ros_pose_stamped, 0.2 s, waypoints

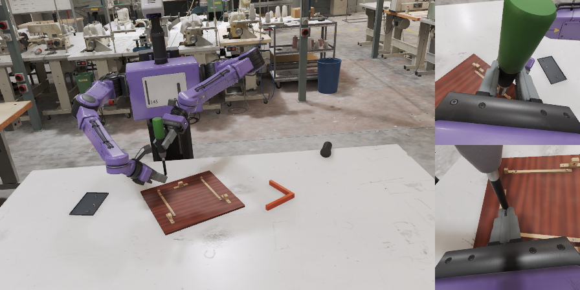R 567 -74 848, -36 68 -63, 88 47 0, 2. L 560 -59 990, 63 -60 -50, -69 -72 0, 31. Base. Camera 1825 -63 1562, -89 15 -43, 20 98 -7
right_pose: {position: {x: 0.5675, y: -0.0736, z: 0.8482}, orientation: {x: -0.463, y: -0.776, z: -0.222, w: 0.367}}
right_gripper: {position: 0.0017}
left_pose: {position: {x: 0.5595, y: -0.0591, z: 0.9899}, orientation: {x: 0.802, y: -0.323, z: 0.466, w: 0.188}}
left_gripper: {position: 0.0308}
base: {forward: 0.0000, left: 0.0000, turn_left: 0.000}

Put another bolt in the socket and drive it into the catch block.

right_pose: {position: {x: 0.5670, y: -0.0734, z: 0.8488}, orientation: {x: -0.463, y: -0.776, z: -0.222, w: 0.367}}
right_gripper: {position: 0.0003}
left_pose: {position: {x: 0.5591, y: -0.0585, z: 0.9900}, orientation: {x: 0.801, y: -0.323, z: 0.467, w: 0.188}}
left_gripper: {position: 0.0000}
